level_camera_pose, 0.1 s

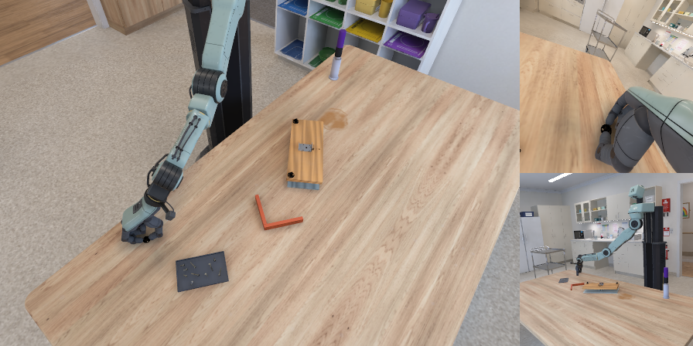R -363 947 489, 5 99 -13, -97 1 -26, 7, tips 22 37 128, 24 74 130, 8 52 86, -13 49 76. Base. Camera 945, 0 78 63, 100 0 0
R409737372505599487403501474007t500500500i500500500m500500500r500500500 B500500500

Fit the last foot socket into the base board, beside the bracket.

R409734372505599487404501474005t500502500i500499500m500500497r500500497
